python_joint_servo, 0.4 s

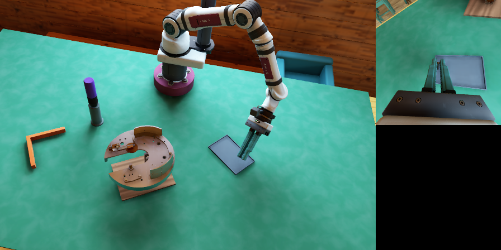R joints -64 54 96 -84 62 -35, 351 313 53, 68 -29 -68, -59 -76 -27, 8. Camera 1067 175 1042, -63 -6 -77, -18 98 7
arm.servo_j([-1.117, 0.936, 1.673, -1.467, 1.089, -0.610])
arm.gripper.move(0.008)

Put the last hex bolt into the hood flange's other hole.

arm.servo_j([-1.088, 0.990, 1.526, -1.342, 1.231, -0.571])
arm.gripper.move(0.000)
